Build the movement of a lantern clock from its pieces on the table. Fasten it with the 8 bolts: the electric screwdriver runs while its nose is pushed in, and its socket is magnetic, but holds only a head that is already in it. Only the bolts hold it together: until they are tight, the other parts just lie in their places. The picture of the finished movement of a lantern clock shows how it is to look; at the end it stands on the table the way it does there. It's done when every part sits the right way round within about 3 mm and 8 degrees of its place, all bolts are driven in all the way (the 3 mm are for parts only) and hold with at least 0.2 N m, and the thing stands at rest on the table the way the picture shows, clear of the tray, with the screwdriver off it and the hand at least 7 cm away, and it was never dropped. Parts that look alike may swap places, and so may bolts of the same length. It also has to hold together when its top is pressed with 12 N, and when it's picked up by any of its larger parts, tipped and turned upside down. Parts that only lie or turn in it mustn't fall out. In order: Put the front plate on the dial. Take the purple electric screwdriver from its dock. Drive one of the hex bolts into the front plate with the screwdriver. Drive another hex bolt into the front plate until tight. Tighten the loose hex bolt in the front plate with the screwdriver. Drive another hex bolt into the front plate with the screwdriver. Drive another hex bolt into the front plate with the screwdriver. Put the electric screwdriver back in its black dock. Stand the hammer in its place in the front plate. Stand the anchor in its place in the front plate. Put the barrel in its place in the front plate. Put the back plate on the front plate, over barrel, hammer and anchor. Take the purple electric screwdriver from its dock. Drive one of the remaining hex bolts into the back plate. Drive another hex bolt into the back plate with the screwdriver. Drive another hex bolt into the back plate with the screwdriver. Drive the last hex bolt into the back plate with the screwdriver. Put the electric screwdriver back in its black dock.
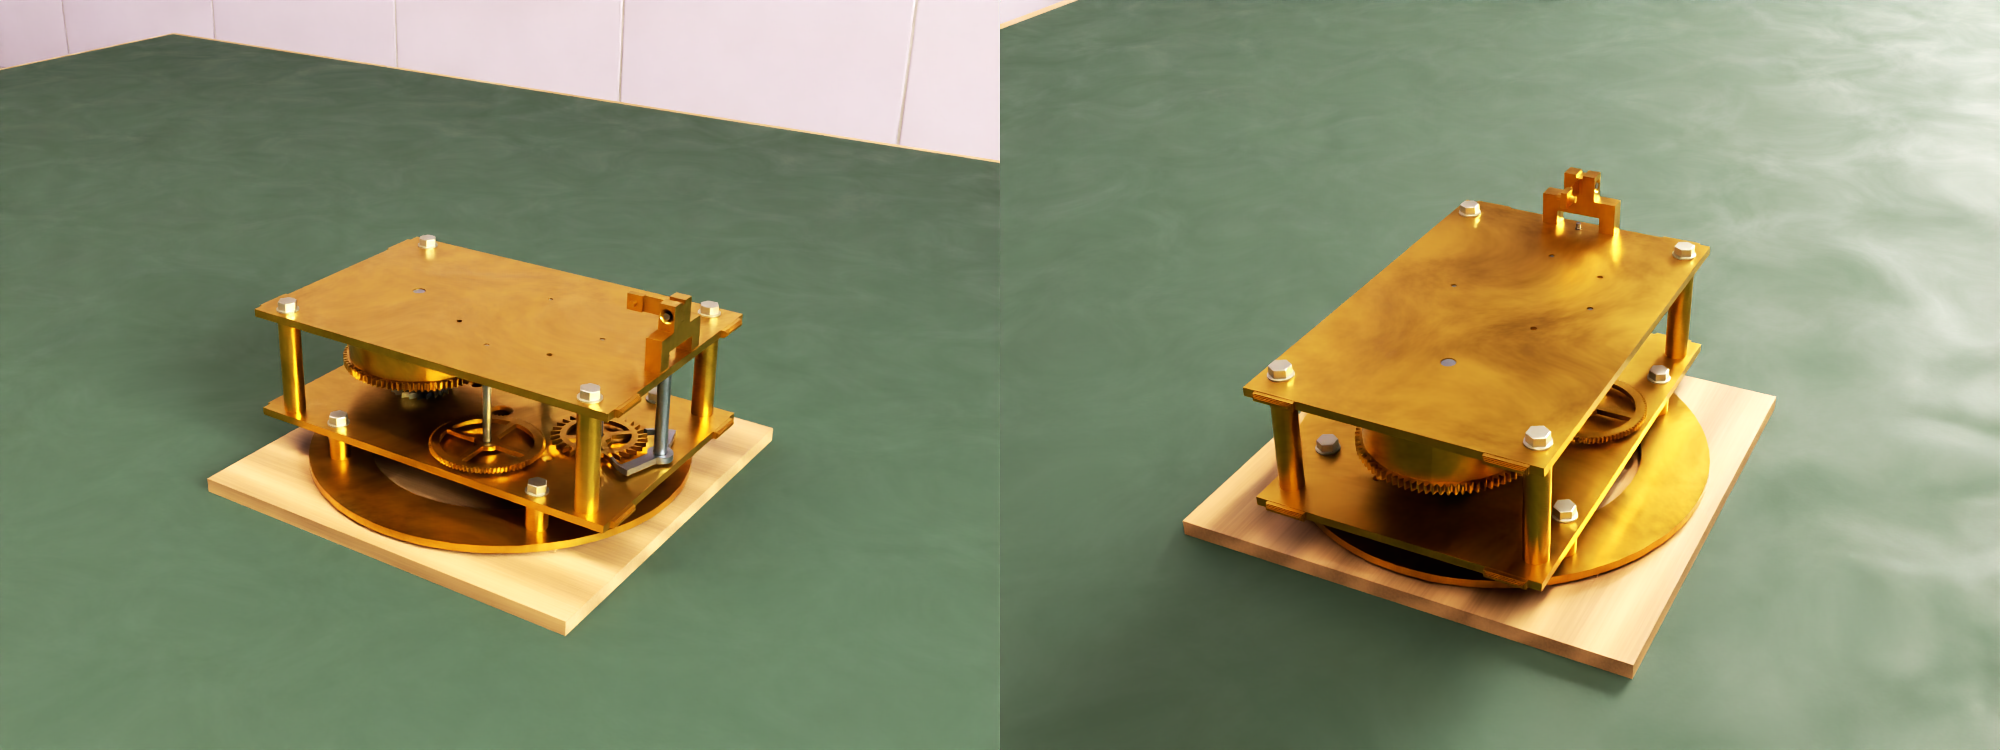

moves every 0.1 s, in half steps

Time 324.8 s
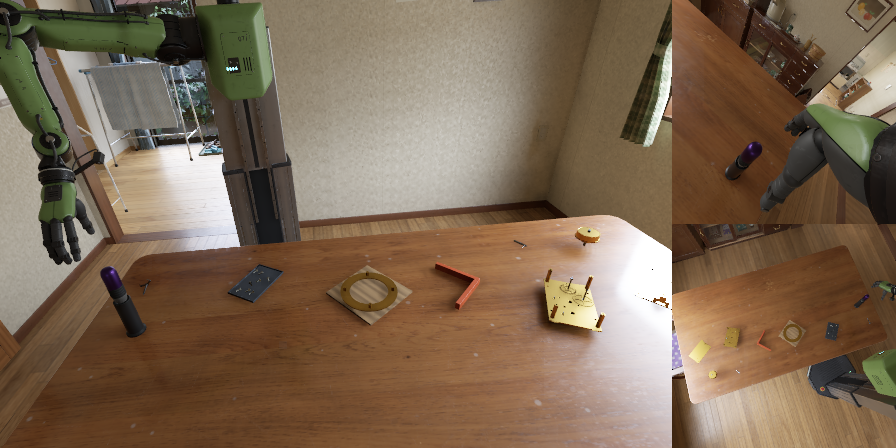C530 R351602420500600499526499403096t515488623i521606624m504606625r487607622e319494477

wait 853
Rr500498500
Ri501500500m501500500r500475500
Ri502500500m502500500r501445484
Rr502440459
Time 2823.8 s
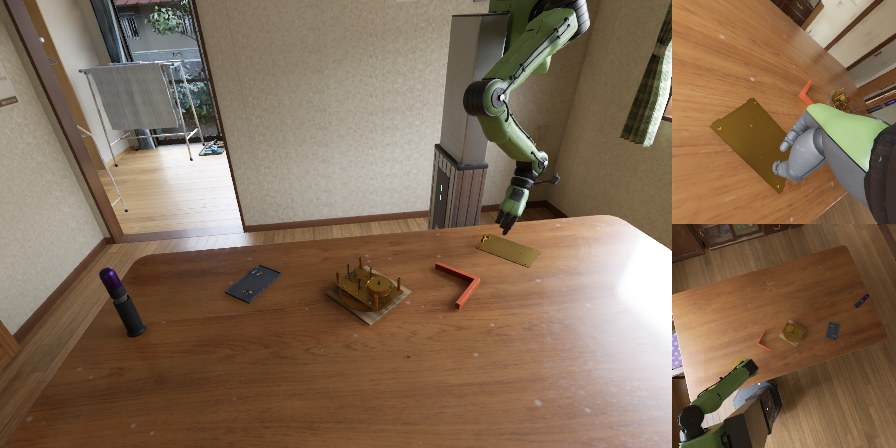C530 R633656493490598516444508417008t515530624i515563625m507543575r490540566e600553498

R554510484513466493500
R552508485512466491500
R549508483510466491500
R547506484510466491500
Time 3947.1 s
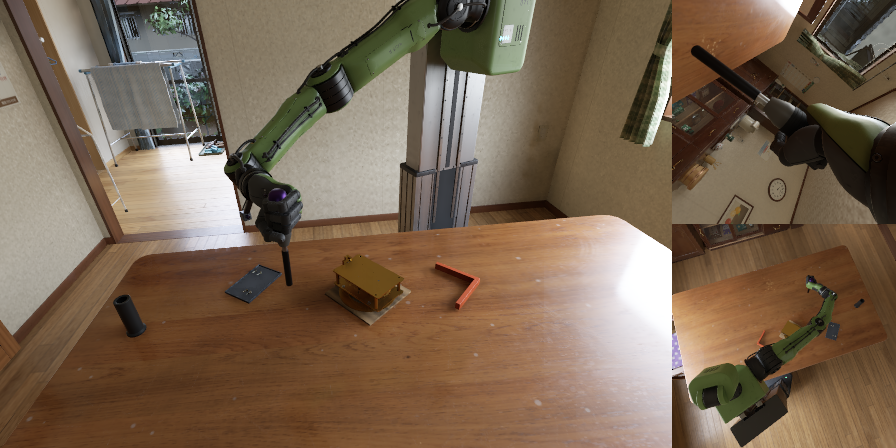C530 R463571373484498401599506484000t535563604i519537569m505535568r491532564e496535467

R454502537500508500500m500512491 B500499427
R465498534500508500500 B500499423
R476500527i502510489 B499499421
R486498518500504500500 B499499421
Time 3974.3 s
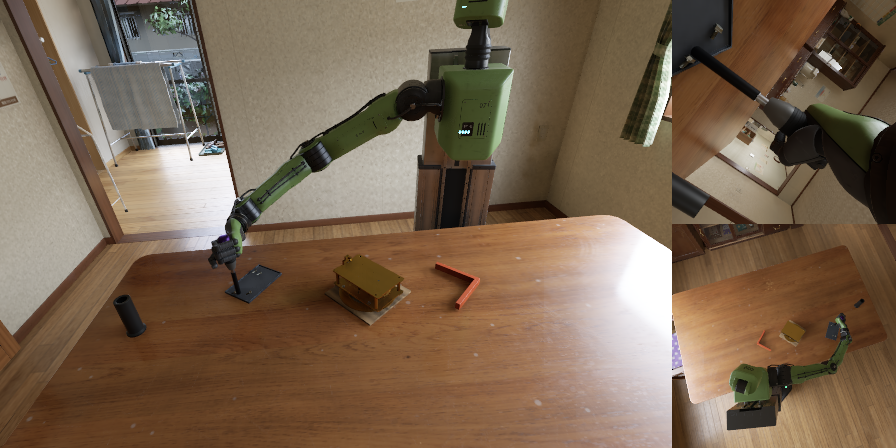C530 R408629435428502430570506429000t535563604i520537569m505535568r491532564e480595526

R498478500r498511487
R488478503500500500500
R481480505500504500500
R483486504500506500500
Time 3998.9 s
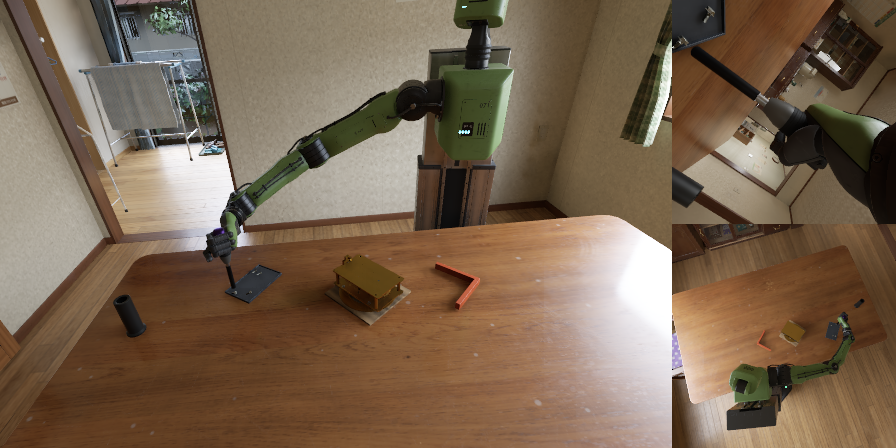C530 R406625436429501429571506430000t535563604i520537569m505535568r491532564e479592526

R515518517502494500500
R512520514r500511487
R505516505
R502512500500502498500
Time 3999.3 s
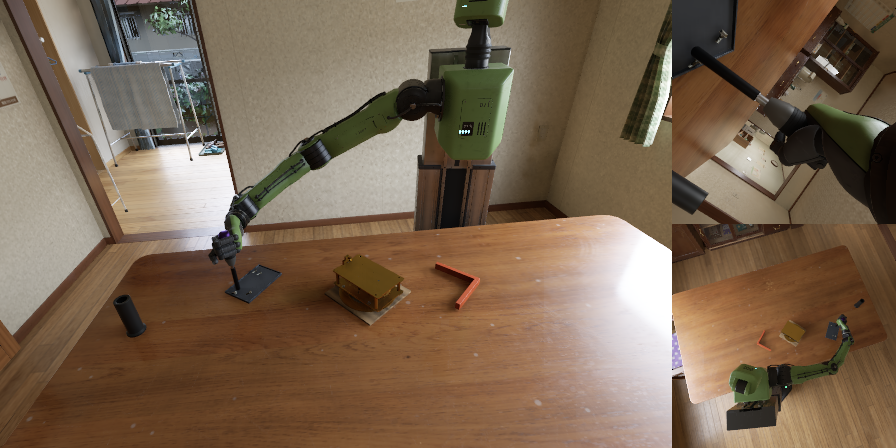C530 R408629438431501428572506431000t535563604i520537569m505535568r491532564e479594527

R500508498501504498500r499511487
R499502496502504500500
R501502496
R501498496
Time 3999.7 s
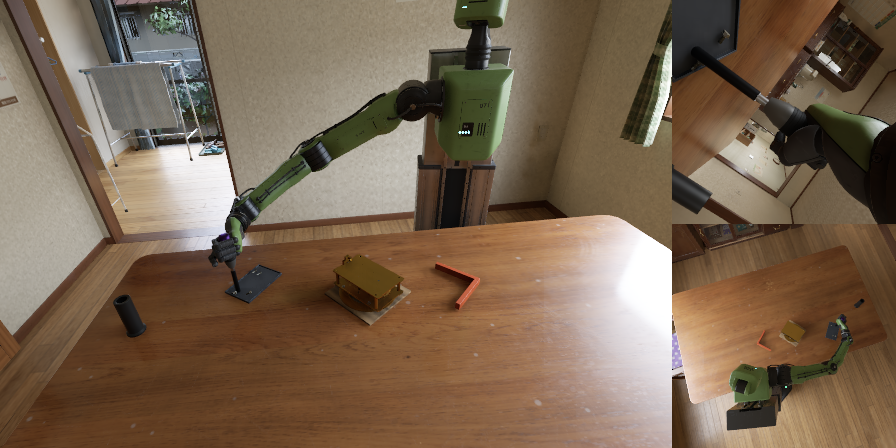C530 R408630437429502429571506429000t535563604i520537569m505535568r491532564e480595526

R501494498
R504486499500498500500
R506480500500496500500
R497478497500500498500
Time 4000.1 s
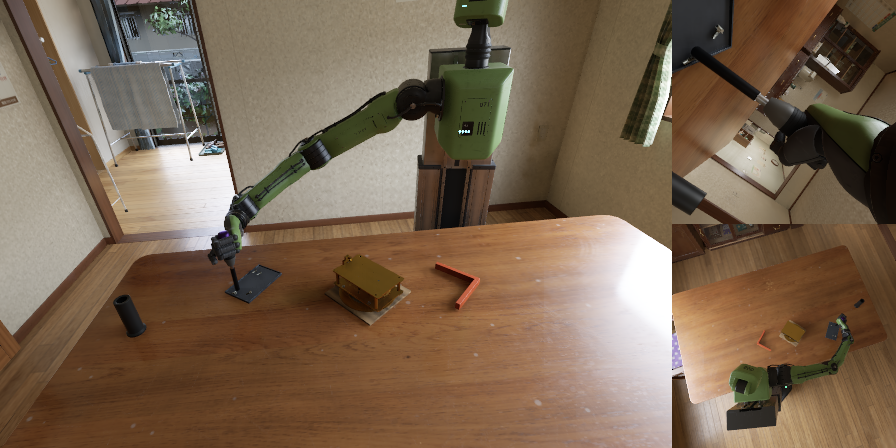C530 R408627437430501428572506431000t535563604i520537569m505535568r491532564e479594526

R487478491501506498500i501510488
R485480489502508500500
R490486492500506500500r498511487
R495492497
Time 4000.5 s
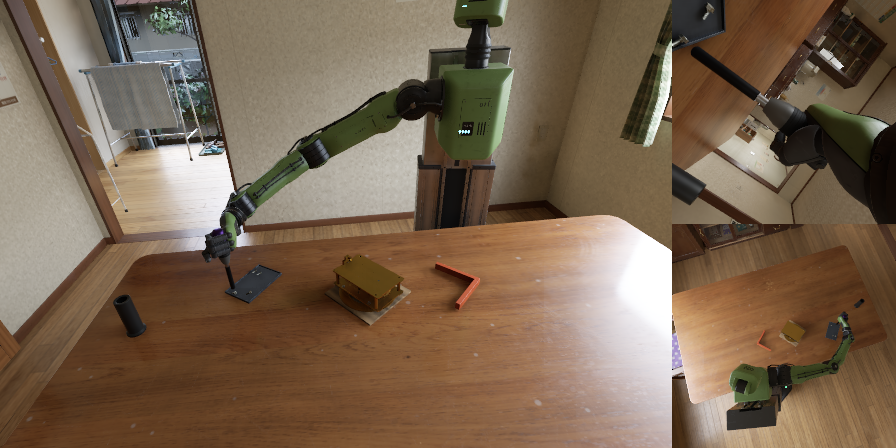C530 R405624435427501431569506427000t535563604i520537569m505535568r491532564e479592526

hold
R500498500
hold
Rr499511487
hold
hold
R500498500502500500500
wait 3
R502498500
hold
hold
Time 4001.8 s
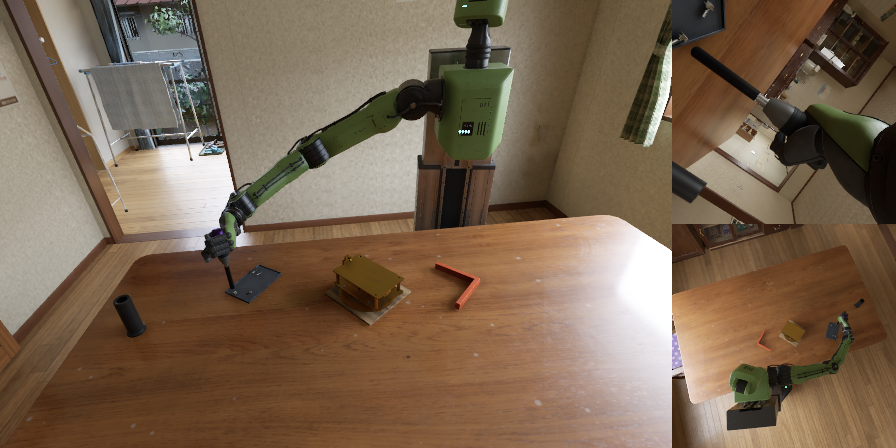C530 R405624435427501432568506427000t535563604i520537569m505535568r491532564e479592526

hold
hold
hold
hold
hold
hold
Rr500511487
hold
hold
Rr499511487
Ri502510489
hold
hold
hold
hold
hold
hold
hold
hold
Ri501510488r498511487
hold
hold
hold
hold
hold
Rr499511487
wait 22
Rr500511487
hold
hold
Ri501510489r499511487
hold
hold
hold
hold
hold
hold
hold
Ri501510488
Rr498511487
hold
hold
hold
hold
hold
Rr499511487
hold
hold
hold
hold
hold
hold
hold
hold
hold
hold
hold
hold
hold
hold
hold
hold
hold
hold
Rr500511487
hold
hold
Rr499511487
hold
hold
hold
hold
hold
hold
hold
hold
hold
Rr498511487
hold
hold
hold
hold
Rr499511487
hold
hold
hold
Ri502510489
hold
hold
hold
hold
Rr499511487
hold
Ri501510489
hold
hold
hold
hold
hold
hold
hold
hold
hold
hold
hold
hold
Ri501510488
hold
hold
hold
hold
Rm500511490
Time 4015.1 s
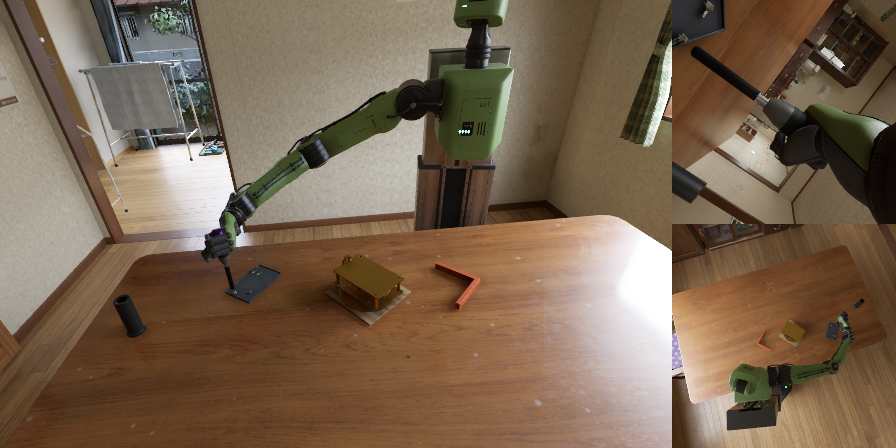C530 R405624435427501432568506427000t535563604i520537569m505535568r491532563e479592526

hold
hold
hold
Rm500512491
hold
hold
hold
hold
hold
hold
hold
Ri501510489
hold
hold
hold
hold
hold
Rm499512491
hold
hold
hold
Rr499511488
hold
hold
hold
Rm500512491
hold
hold
hold
hold
hold
Rm500512491
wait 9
Rr499511487
hold
hold
Ri502510489
hold
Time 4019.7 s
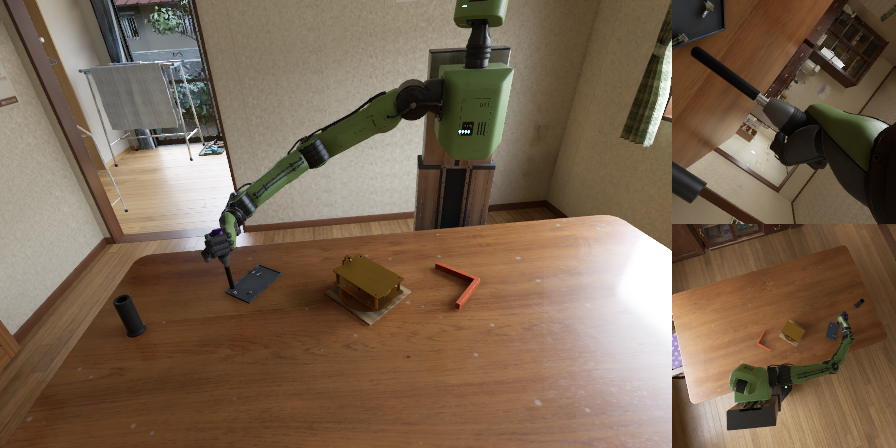C530 R405624435427501432568506427000t535563604i520537569m506535568r491532564e479592526

hold
hold
Rm500512491
hold
hold
hold
hold
hold
Ri501510488
hold
hold
hold
hold
hold
hold
hold
hold
hold
hold
hold
hold
hold
hold
hold
hold
Ri501510488
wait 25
Rm499512491
hold
hold
hold
hold
hold
hold
hold
hold
hold
Rm500512491
hold
hold
Rr498511487
hold
hold
hold
hold
Rm500512491r499511487
hold
hold
Ri501510489
hold
hold
Rr499511487
hold
hold
hold
hold
hold
Rm501511491
hold
hold
hold
hold
Rm500512491
hold
Rm499512491
hold
Rr500511487
hold
hold
hold
Ri502510488r499511487
hold
hold
hold
hold
hold
Rr498511487
hold
hold
hold
Ri501510488
hold
hold
hold
hold
hold
Rr499511487
hold
hold
hold
hold
hold
hold
hold
hold
hold
Ri501510489
hold
hold
hold
hold
hold
Rr500511487
hold
hold
hold
Rm500511491
Rr499511487
hold
hold
hold
hold
hold
Rr498511487
hold
hold
hold
hold
hold
Ri501510488
hold
hold
Rm500512491
hold
Rr499511487
hold
hold
hold
hold
hold
hold
hold
hold
hold
hold
hold
Rr500511487
hold
hold
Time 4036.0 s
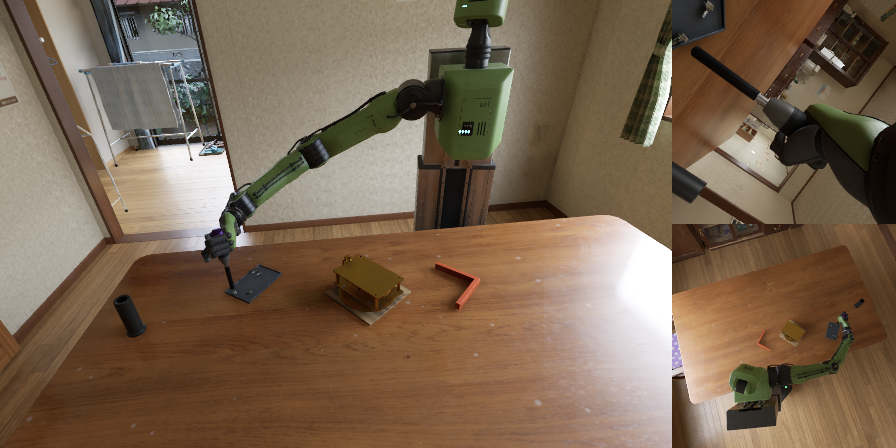C530 R405624435427501432568506427000t535563604i520537569m506535568r491532563e479592526

Ri502510489
hold
hold
Rr499511487
hold
hold
Rr498511487
hold
Ri501510488
hold
hold
hold
hold
hold
hold
hold
hold
Rm499512491
hold
hold
hold
hold
hold
Rr499511488
Rm500512491
hold
hold
hold
hold
hold
hold
Ri501510489
hold
hold
Rm500512491
hold
Rr500511487
hold
hold
hold
Rr499511487
hold
Ri501510488
hold
hold
hold
Rr498511487
hold
hold
hold
hold
hold
Rr499511487
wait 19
Rr500511487
hold
hold
Rr499511487
Rm500511490
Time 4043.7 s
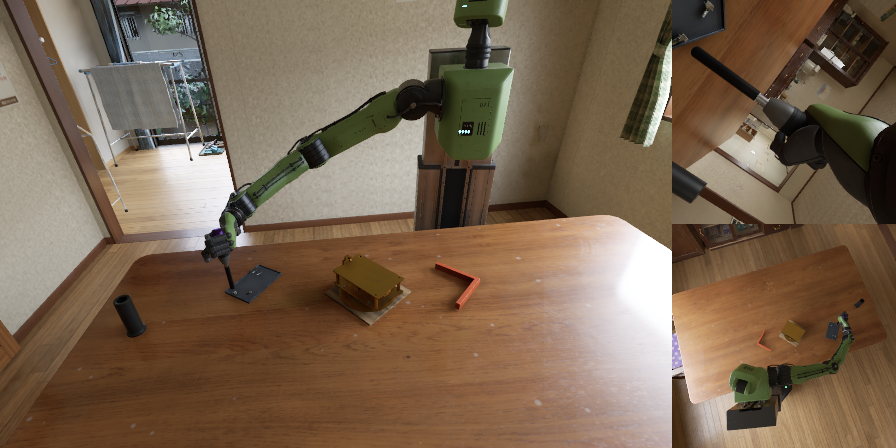C530 R405624435427501432568506427000t535563604i520537569m505535568r491532564e479592526

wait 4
Rm500512491
hold
hold
R502500501
R505502505500496500500i502510488r498511487
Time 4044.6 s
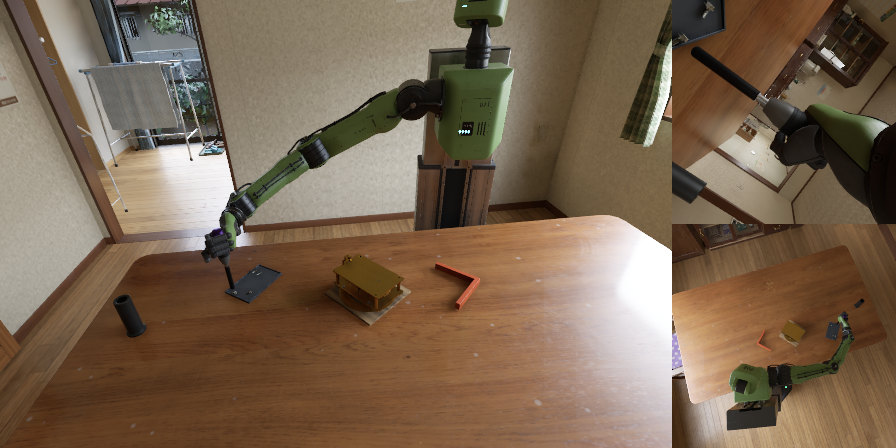C530 R405624435427501432568506427000t535563604i520537569m506535568r491532563e479592526

R509508510500494500500
R515512517501490498500
R512514515501492498500
R506514509500498500500
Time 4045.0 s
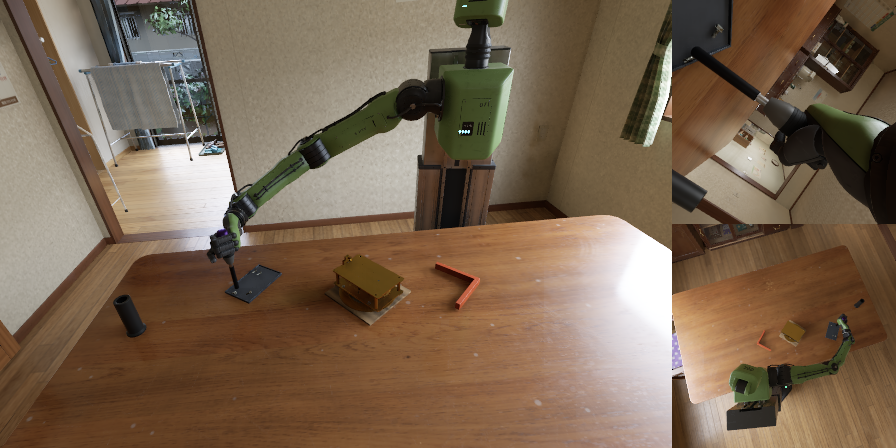C530 R407627438431502428572506431000t535563604i520537569m506535568r491532563e479593527

R502514501500502500500
R500512500502504500500
R500508500
R501502498500502500500
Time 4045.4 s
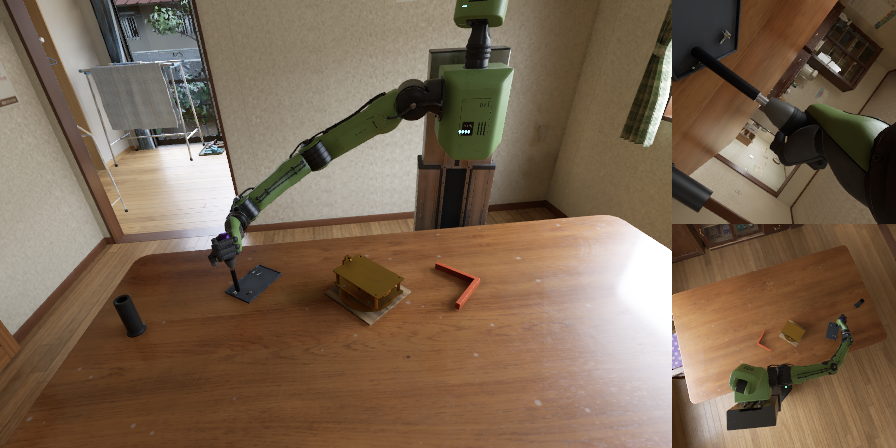C530 R407630438429501430570506429000t535563604i520537569m506535568r491532563e480595526

R500500494500502500500
R499498494501504498500i501510489
R499496496501502498500
R502494500500498500500r499511487
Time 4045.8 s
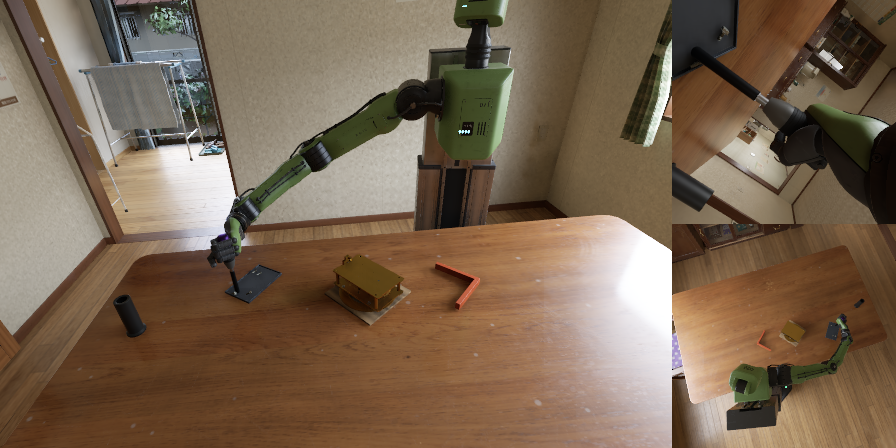C530 R407630437428502431569506428000t535563604i520537569m506535568r491532563e480595526

R504488501500496500500
R504480499502494500500
R499476494502498500500
R491478490500504500500m499512492
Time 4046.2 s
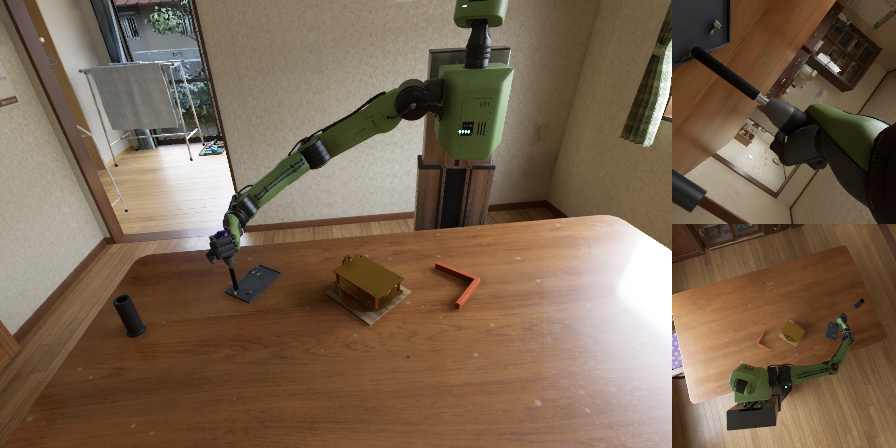C530 R407626436429502429571506429000t535563604i520537569m506535568r491532563e479593526

R487482489500506500500
R489488490502506500500
R497492495m500512491
R500494498500502498500
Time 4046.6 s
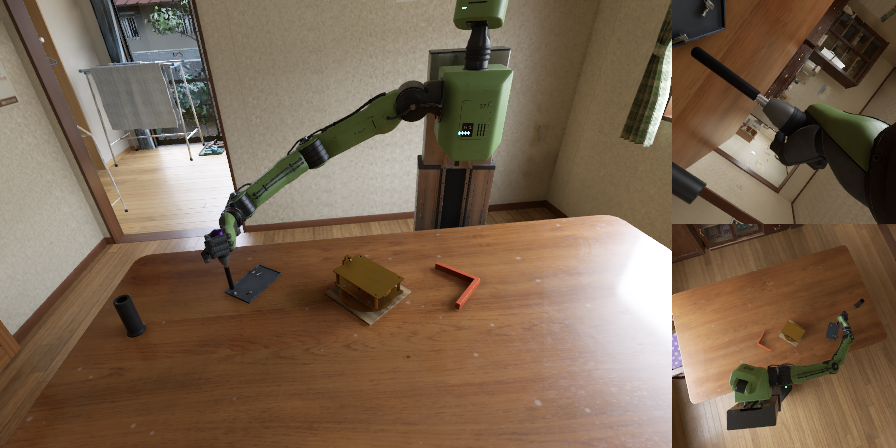C530 R405624435427502432568507427000t535563604i520537569m505536568r491532563e478593526

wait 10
Ri501510488
hold
hold
Rr500511488
hold
hold
hold
hold
hold
Rr499511487
hold
hold
hold
Rr498511488
hold
hold
hold
hold
Rr499511487
hold
Rm500511490
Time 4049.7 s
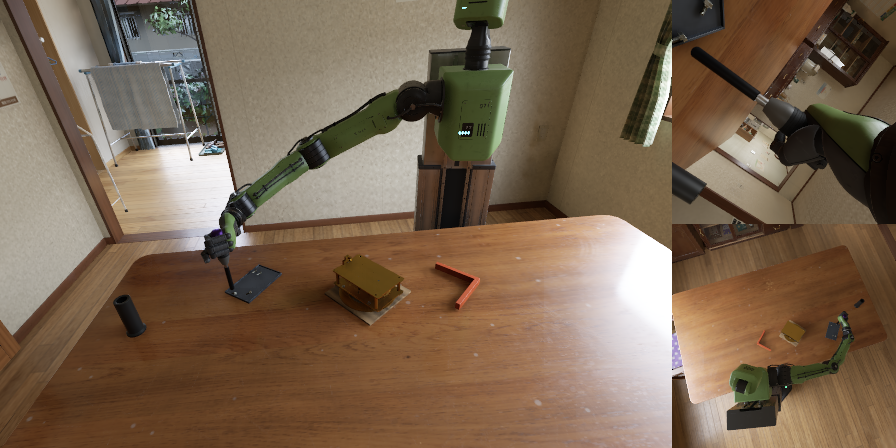C530 R405624435427501432568506427000t535563604i520537569m505536568r491532564e479593526

hold
hold
hold
hold
Rm500512491
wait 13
Rr500511487
hold
hold
hold
hold
hold
Rr499511488
hold
Rm500512492
Ri501510489
hold
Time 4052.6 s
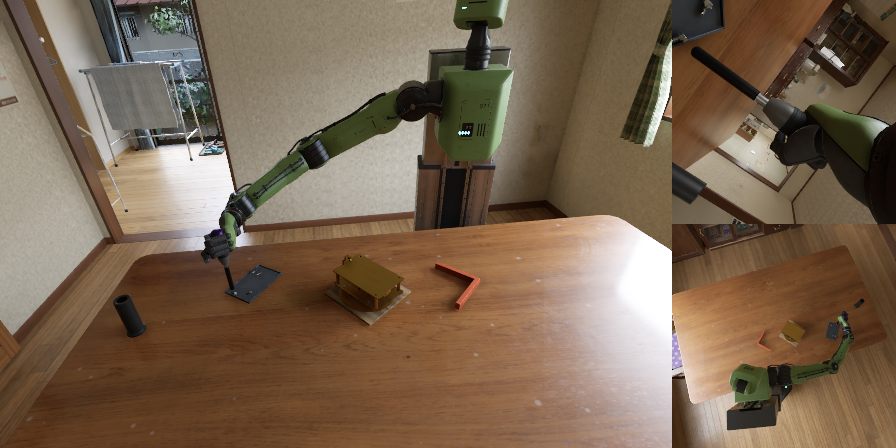C530 R405624435427501432568506427000t535563604i520537569m506536568r491532564e479593526

Rr498511487
hold
hold
Rm499512491
hold
hold
hold
hold
hold
hold
Rr499511487
hold
Rm500511491
hold
hold
hold
Ri502509488
hold
hold
hold
hold
hold
hold
Rr500511487
Rm500512491
Ri501510488
Rr499511487
hold
hold
hold
hold
hold
hold
hold
Rr498511487
hold
hold
hold
hold
hold
hold
hold
hold
hold
hold
Rr499511487
Ri501510488
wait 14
Rr500511488
hold
hold
hold
hold
Ri501510489r499511487
hold
hold
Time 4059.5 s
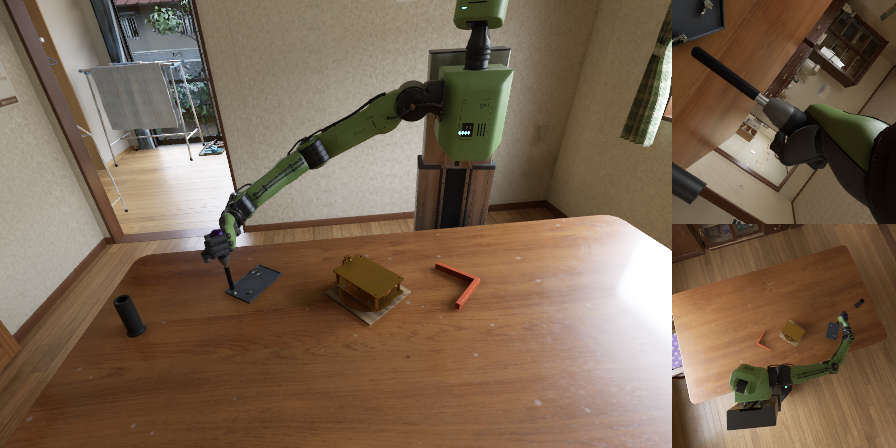C530 R405624435427501432568506427000t535563603i520537569m505535568r491532563e479593526

hold
hold
Rr498511487
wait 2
R502498500500500502500
R504496499501500506500
R507496494502498510500
R514494490505498513500m500511490
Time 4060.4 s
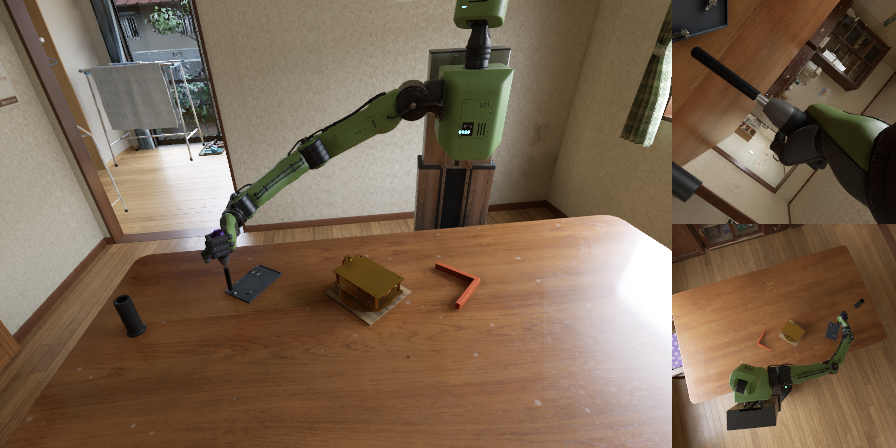C530 R406624434427498431568510428000t535563603i520537569m505535568r491532563e479593525

R517496485507496519500
R524494481509494527500i501510488
R532502479510494532500
R536500478511494534500
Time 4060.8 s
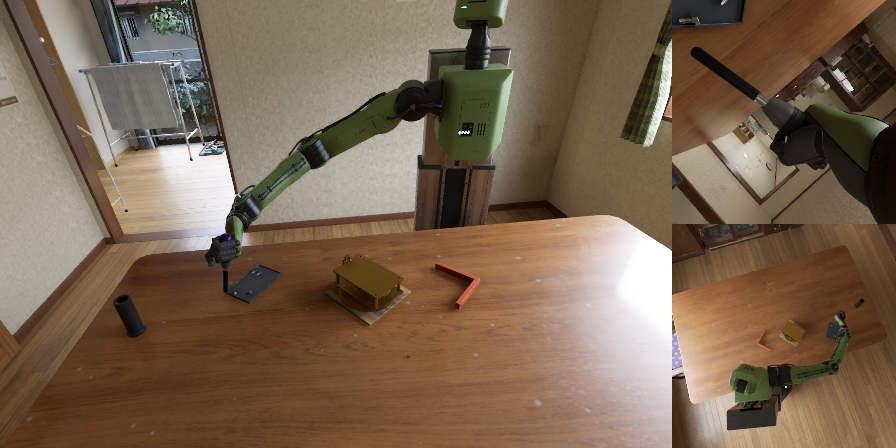C530 R411623430431488428567528431000t535563603i520537569m506535568r491532563e479593527

R538506480513494534500m500512491r499511488
R540510479513494536500
R543516481513494536500
R545518484513494534500
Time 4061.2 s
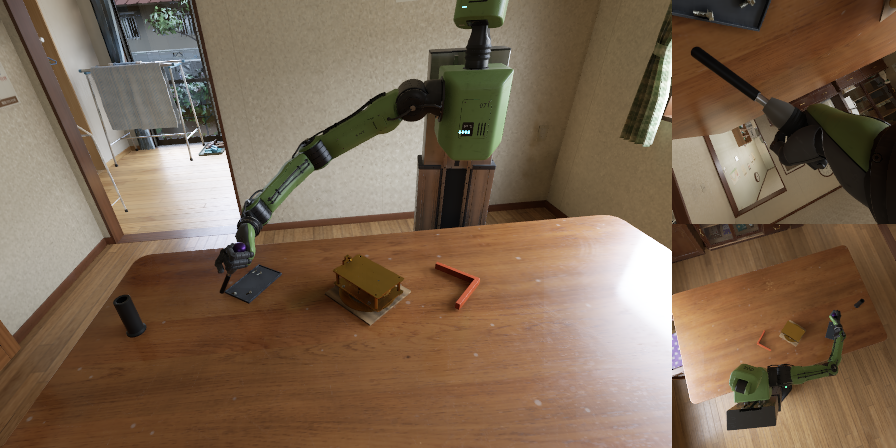C530 R420625425439477424559551437000t535563603i520537569m506535568r491532563e480595529

R548520486515494533500
R548522488515496533500
R551526491515496533500
R552522493515496535500
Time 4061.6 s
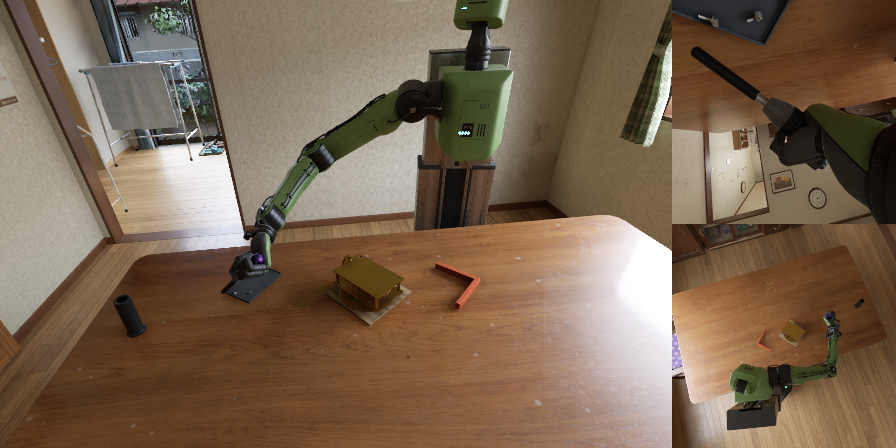C530 R430630422448470420545570445000t535563603i520537569m506535568r491532563e482598531

R552522495517496535500
R555524496517496535500
R557528496519494532500
R555524496518496530500e514518513
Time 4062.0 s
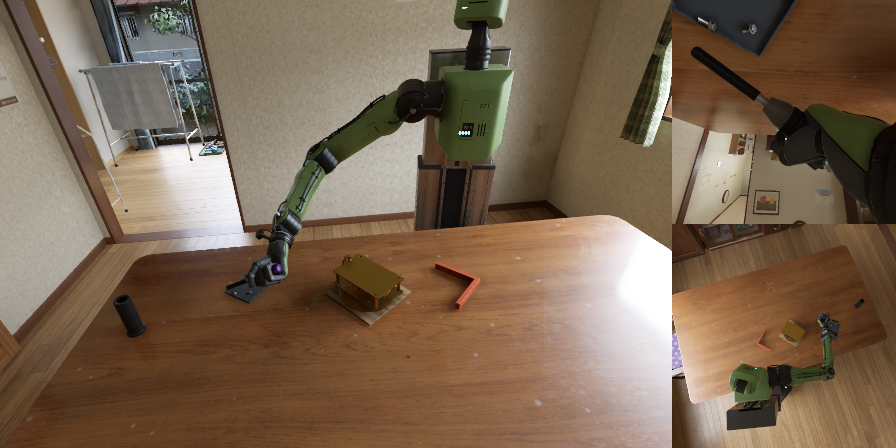C530 R442636421458469415527585455000t535563603i520537569m506535568r491532563e485602534

R549522500515496527500
R542514502514496521500
R534514504512498515500r500511488e511510510
R521506501507498511500
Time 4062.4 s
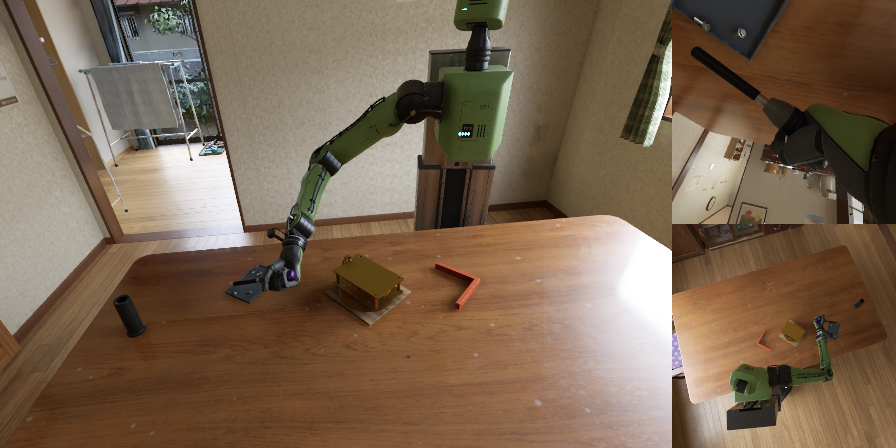C530 R450639420464470412515592463000t535563603i520537569m506535568r491532563e487606536

R513502501504498507500
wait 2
R500498502502500500500r499511488
hold
Rm499512491
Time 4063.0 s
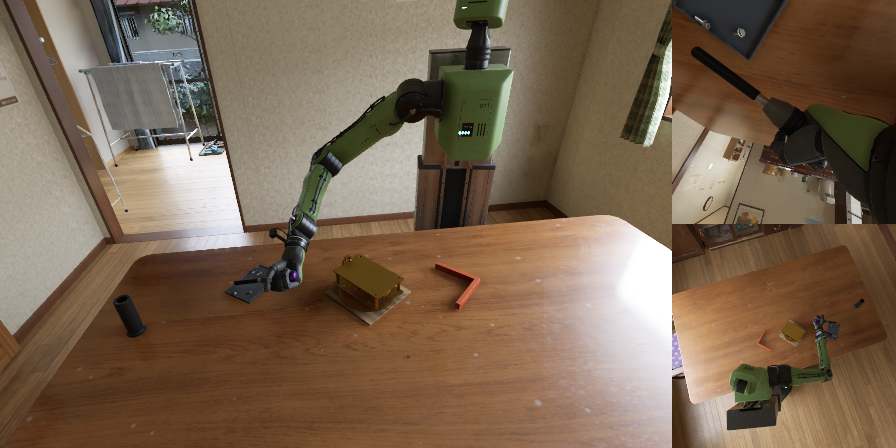C530 R451640420465470411513592464000t535563603i520537569m505535568r491532564e488606536

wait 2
Ri502510489
R502500501r498511487
R502510501
R502524500
R500530500
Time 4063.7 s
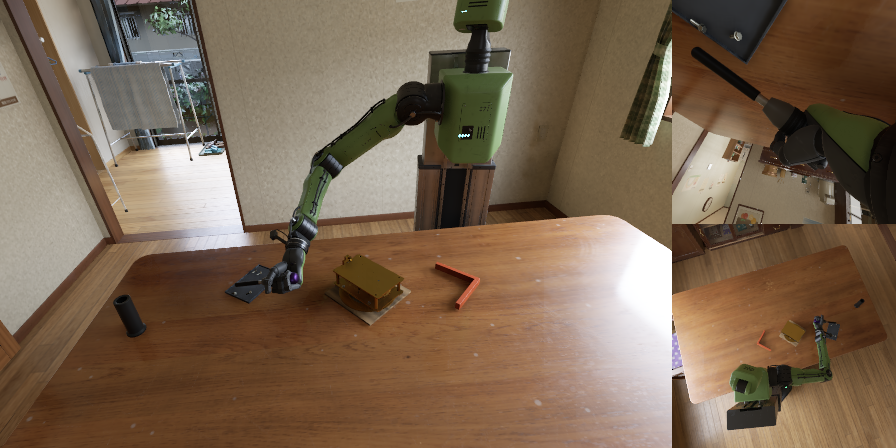C530 R452642420465470411513592464000t535563603i520537569m505535568r491532563e488609536

R500520500
hold
hold
R500496502
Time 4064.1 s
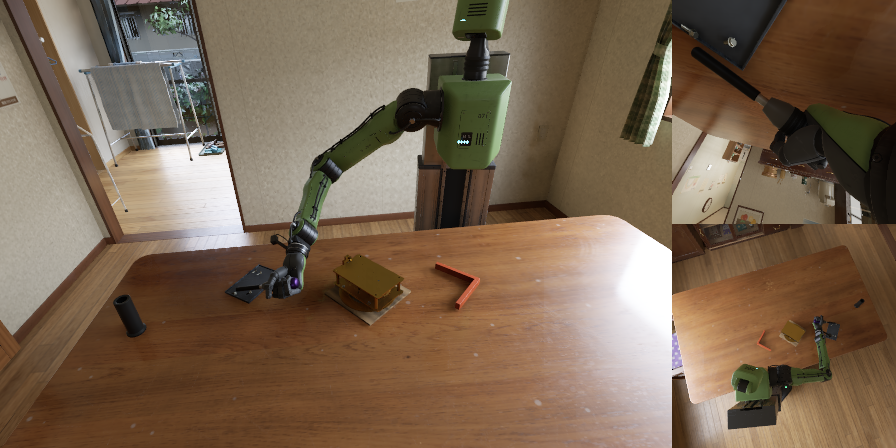C530 R451645420465470411513592464000t535563603i520537569m505535568r491532563e488612536

Ri501510488
hold
Rm500512492
Rr499511488
hold
Rm500512491
hold
hold
hold
hold
hold
hold
Rr500511487
hold
hold
Rr499511487
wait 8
Rm500511490r498511487
hold
hold
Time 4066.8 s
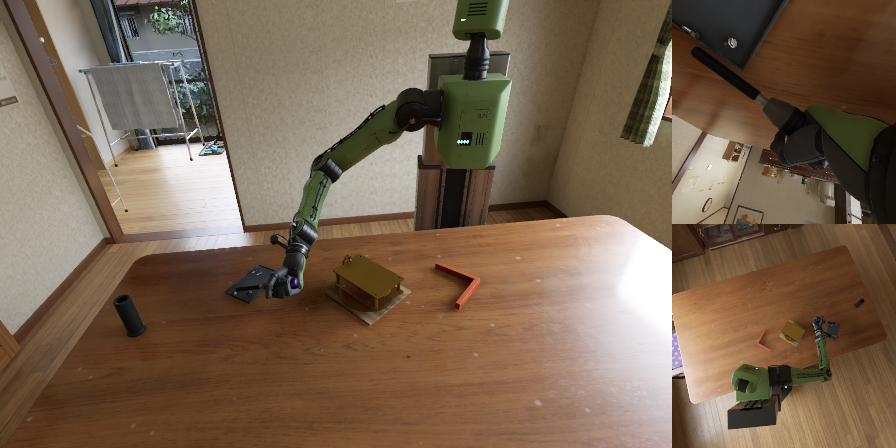C530 R451645420465470411513592464000t535563603i520537569m506535568r491532563e488612536

hold
hold
Rm500512491r499511487
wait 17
Rm499512491
hold
hold
hold
hold
hold
hold
hold
hold
Rm500512491r500511488
hold
hold
hold
hold
hold
Rr499511487
hold
hold
hold
hold
Rr498511488
hold
hold
Ri501510488
hold
Rm500512491
hold
hold
hold
Rr499511487
hold
hold
hold
hold
hold
hold
hold
hold
hold
hold
hold
hold
hold
Rr500511487
hold
hold
hold
hold
Rr499511487
hold
hold
R502500501
R502504501
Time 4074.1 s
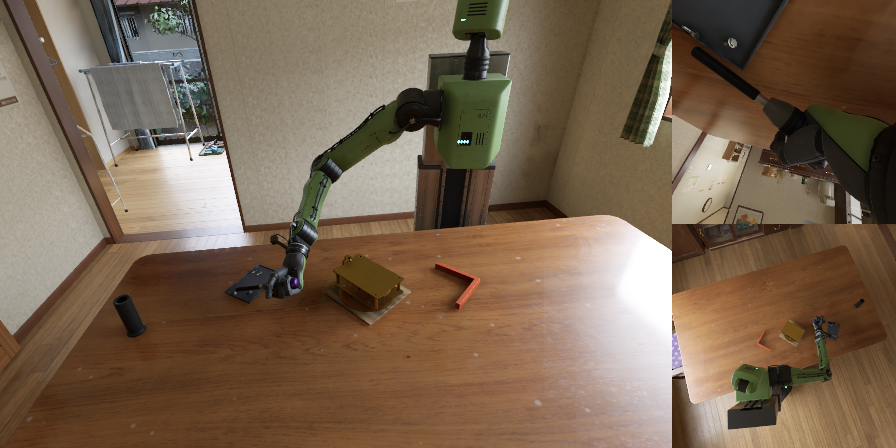C530 R451645420465470411513592464000t535563603i520537569m506535568r491532563e488612536

R501510504501500498500
R501514506r498511487e506508500
R501514506500502498500
R501510504
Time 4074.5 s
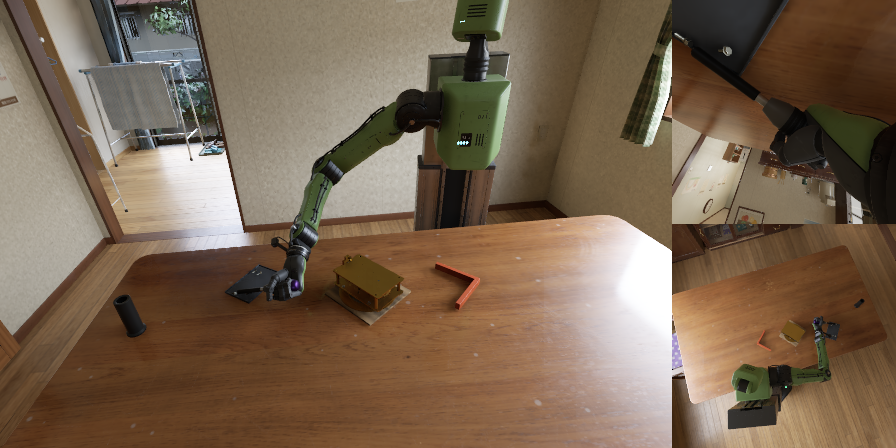C530 R451648421464470412514592463000t535563603i520537569m506535568r491532563e489614536

R500510502
R500506500
R498502500500500500500
R494500501
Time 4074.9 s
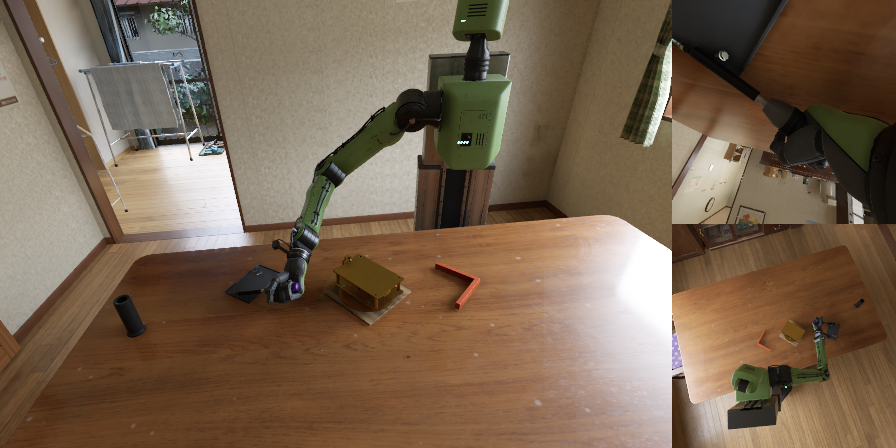C530 R451650421464469412513592463000t535563603i520537569m505535568r490532563e490616536

R492498502
R492498502
R493498504r499511487
R491498504
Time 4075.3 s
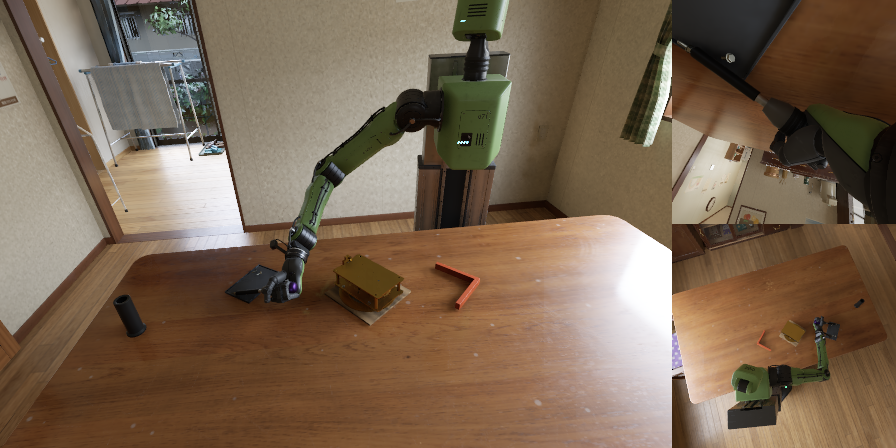C530 R449650421464469412513592462000t535563603i520537569m505535568r490532563e490615535

R489498507
R489498507
R491498506
R491498506
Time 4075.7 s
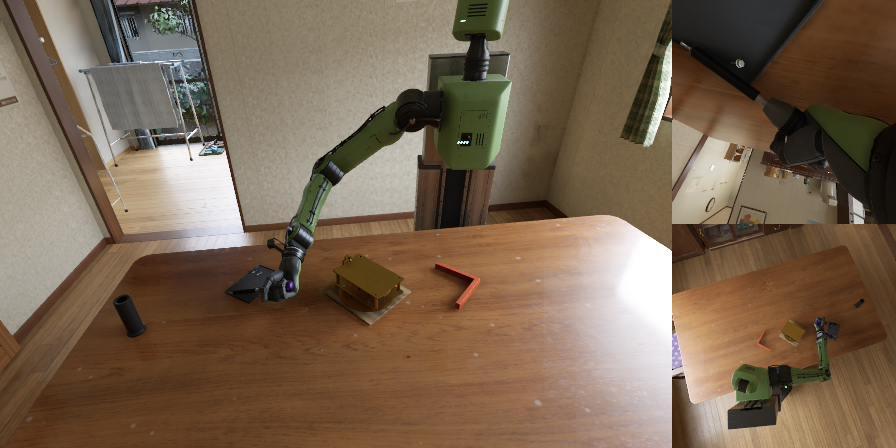C530 R447650423464470412513592463000t535563603i520537569m505535568r491532563e489614536

R493498506r500511487
R493498506
R495498505502500500500
R495498503
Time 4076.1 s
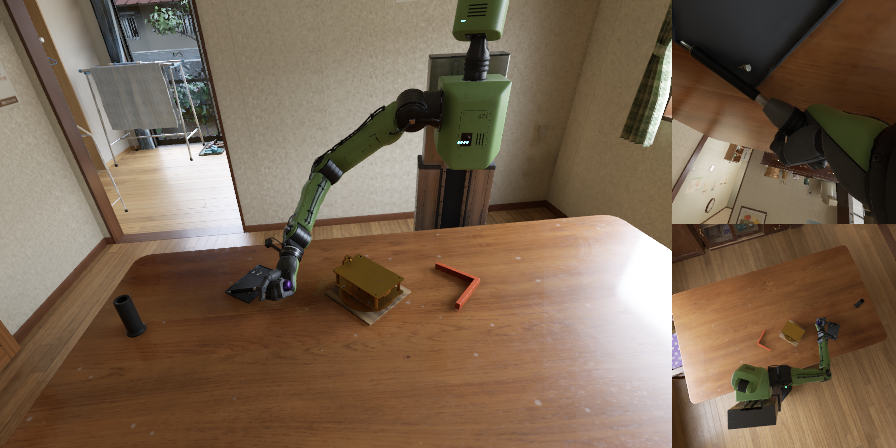C530 R446650423464470412514592463000t535563603i520537569m505535568r491532563e488613536

R495498503
R494496501
R496496501
R496496501500500500500r499511487
